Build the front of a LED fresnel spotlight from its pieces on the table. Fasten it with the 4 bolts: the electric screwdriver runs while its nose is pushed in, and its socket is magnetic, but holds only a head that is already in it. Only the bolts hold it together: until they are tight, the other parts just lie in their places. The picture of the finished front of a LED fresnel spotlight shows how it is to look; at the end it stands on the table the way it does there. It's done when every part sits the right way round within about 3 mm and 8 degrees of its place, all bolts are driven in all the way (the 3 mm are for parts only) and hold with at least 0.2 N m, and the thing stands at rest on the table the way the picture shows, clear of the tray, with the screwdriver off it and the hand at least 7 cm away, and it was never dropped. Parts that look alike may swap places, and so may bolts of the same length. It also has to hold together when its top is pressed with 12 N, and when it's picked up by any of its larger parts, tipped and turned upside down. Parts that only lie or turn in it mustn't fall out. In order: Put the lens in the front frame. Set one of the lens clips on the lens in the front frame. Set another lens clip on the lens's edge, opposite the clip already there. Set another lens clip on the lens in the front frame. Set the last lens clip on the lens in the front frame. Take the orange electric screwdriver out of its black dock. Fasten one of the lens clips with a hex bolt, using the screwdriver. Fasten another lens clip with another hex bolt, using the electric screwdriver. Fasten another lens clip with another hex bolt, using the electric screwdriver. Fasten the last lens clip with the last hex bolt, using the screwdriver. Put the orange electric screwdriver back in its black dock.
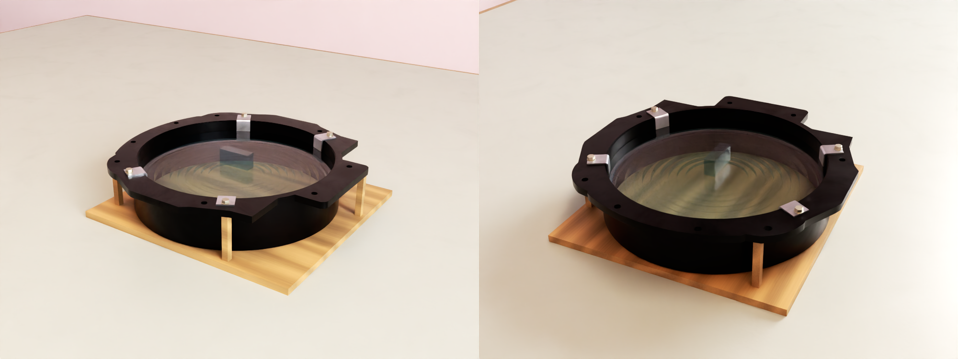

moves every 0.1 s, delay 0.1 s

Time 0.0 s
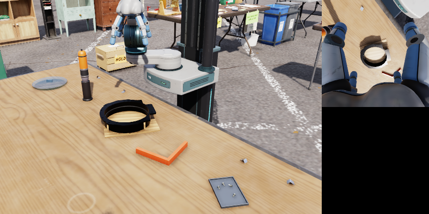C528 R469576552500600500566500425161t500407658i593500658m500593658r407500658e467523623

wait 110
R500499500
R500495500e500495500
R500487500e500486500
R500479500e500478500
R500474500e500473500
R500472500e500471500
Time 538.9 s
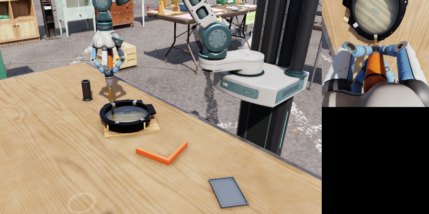C528 R447602526500600500400500501027t500477656i525500656m500523657r478500657e516514532

R501503500t500526485i461494474m498459470r543495468
Ri461494474m498459470r543495467
R500503500i461494474m498459470r543495468
Rt500527485i461494474m498459470r543495468
R500503500i461494474m498459470r543495468
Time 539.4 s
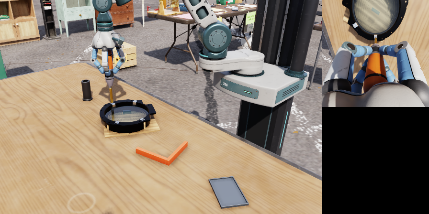C528 R447602526500600500400500501027t500477656i525500656m500523657r478500657e516514532

Rt500526485i461494474m498459470r543495468
R501503500i461494474m498459470r543495467
R500504500i461494474m498459470r543495467
Rt500527485i461494474m498459470r543495468
R500503500i461494474m498459470r543495468
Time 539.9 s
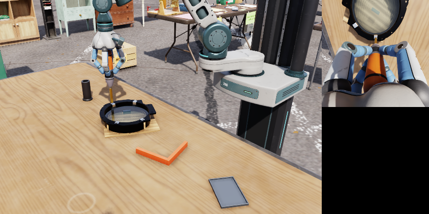C528 R447603526500600500400500501027t500477656i525500656m500523657r478500657e515514532

Rt500526485i461494474m498459470r543495468
Ri461494474m498459470r543495467
R500504500i461494474m498459470r543495468
Rt500527485i461494474m498459470r543495468
Ri461494474m498459470r543495468
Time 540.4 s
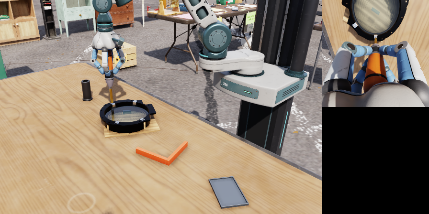C528 R447603526500600500400500501027t500477656i525500656m500523657r478500657e515515532

Rt500526485i461494474m498459470r543495468
Ri461494473m498459470r543495467
R500504500i461494474m498459470r543495468
Ri461494474m498459470r543495468
Ri461494474m498459470r543495468
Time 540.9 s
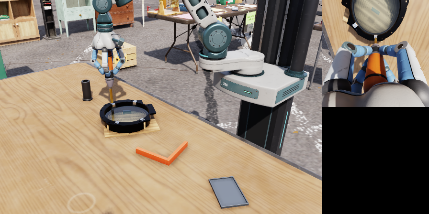C528 R447603526500600500400500501027t500477656i525500656m500523657r478500657e515515532

Ri461494474m498459470r543495468
Ri461494474m498459470r543495468
Ri461494474m498459470r543495468
R500504500i461494474m498459470r543495468
Ri461494474m498459470r543495468
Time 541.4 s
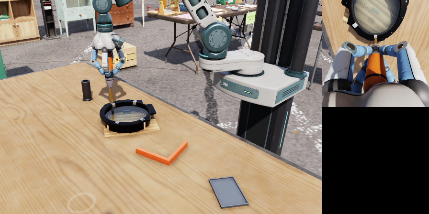C528 R447604526500600500400500501027t500477656i525500656m500523657r478500657e515515532

Ri461494474m498459470r543495468
Ri461494474m498459470r543495468
Ri461494474m498459470r543495468
Ri461494474m498459470r543495468
Ri461494474m498459470r543495468
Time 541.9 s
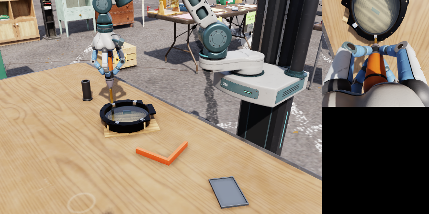C528 R447604526500600500400500501028t500477656i525500656m500523657r478500657e515515532

Ri461494474m498459470r543495468
Ri461494474m498459470r543495468
R501501500i461494474m498459470r543495468
R501500500i461494474m498459470r543495468
R500499500i461494473m498459470r543495467
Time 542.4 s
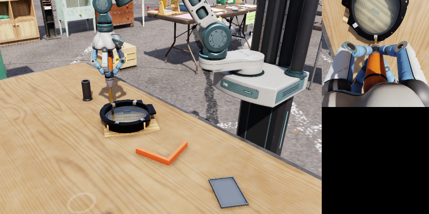C528 R447603526500600500400500501028t500477656i525500656m500523657r478500657e515515532

R500497499t500527484i461494473m499459470r543495467
R500496499i461494473m499459470r543495467
R500495500i461494473m499459470r543495467
R500493500i460494473m499459470r543495467
R500492500i460494473m499459470r543495467
